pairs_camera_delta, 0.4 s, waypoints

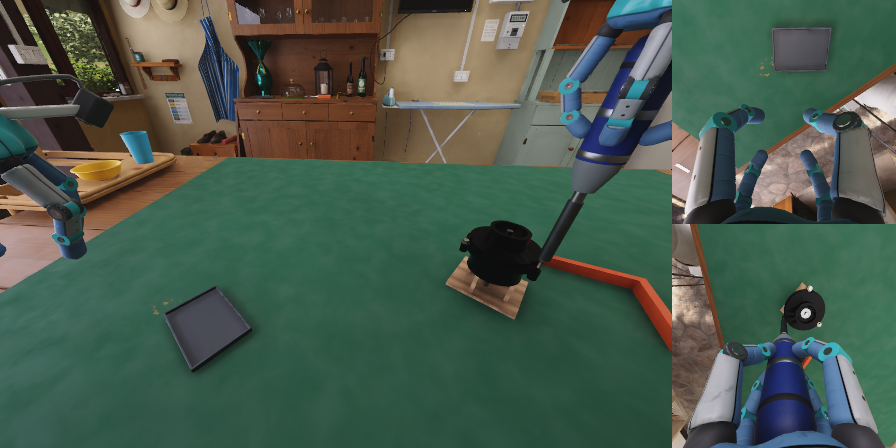R 259 -88 220, 2 85 52, 75 -36 55, 27, tips 0 -21 122, 21 0 122, 0 20 123, -21 0 122. L -275 20 215, 0 85 53, 100 0 0, 60, tips 0 36 123, 36 0 123, 0 -37 123, -37 0 123. Base. Head 0 32. Camera 299, 0 -85 -53

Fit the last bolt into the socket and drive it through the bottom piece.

R: position x=+0 y=+0 z=+1 rotation rx=+0.0 ry=+0.2 rz=+0.7 grip=-15 thumb thumb_x=-1 thumb_y=+26 thumb_z=-16 index index_x=-39 index_y=+5 index_z=-31 middle middle_x=-2 middle_y=-43 middle_z=-40 ring ring_x=+42 ring_y=+5 ring_z=-37 | L: position x=+0 y=+0 z=+0 grip=-1 thumb thumb_x=+0 thumb_y=+0 thumb_z=+0 index index_x=+1 index_y=+0 index_z=+0 middle middle_x=+0 middle_y=+0 middle_z=+0 ring ring_x=+0 ring_y=+0 ring_z=+0 | base forward=+0 left=+0 turn_left=+0.0
